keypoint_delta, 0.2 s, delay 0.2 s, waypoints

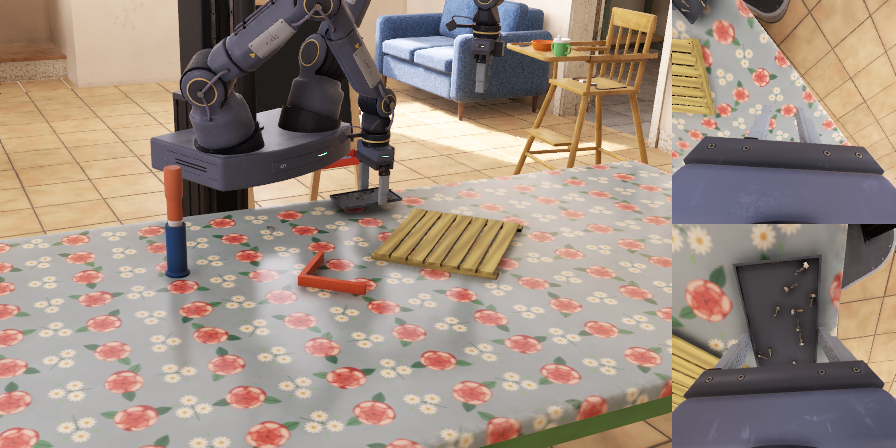R 103 654 1930, 0 100 0, -38 0 93, 96. L 373 425 2101, 0 100 0, 35 0 94, 37. Base. Camera 1446, 1 36 93, 100 -2 0

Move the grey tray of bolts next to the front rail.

R555497545517500528485499473 L499500499502499500500500501 B500500500
